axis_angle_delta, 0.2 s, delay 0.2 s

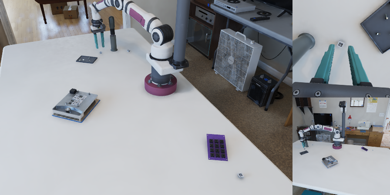R 198 -519 55, 0 0 -100, 99 13 0, 30. Camera 478 984 721, -30 -75 -59, -93 38 0

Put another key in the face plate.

position: 0.0 -0.2 -1.1; rotation: 0.00 0.00 -1.00 9.6
